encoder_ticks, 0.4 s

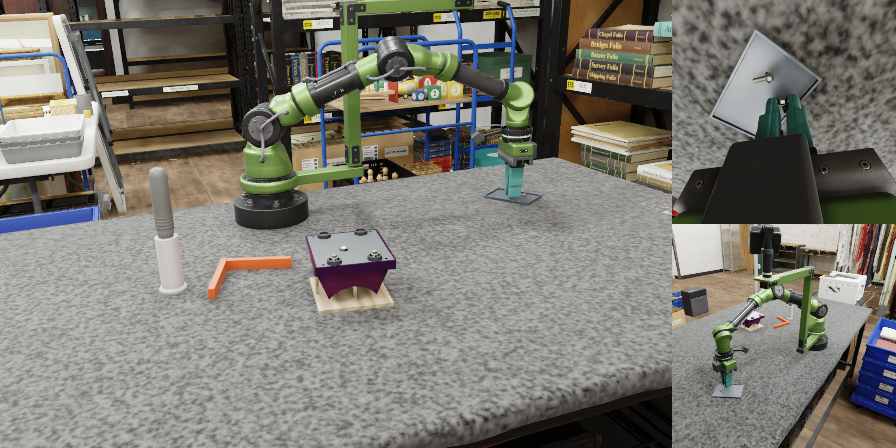R joints -64 61 25 58 -46 78 -12, 138 553 25, 0 0 -100, 98 -22 0, 11. Camera 1345 -289 467, -89 29 -34, 33 94 -4
1318,2738,2333,2706,1528,2933,1911,11

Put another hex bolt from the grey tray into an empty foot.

1385,2633,2348,2857,1554,2885,1919,9
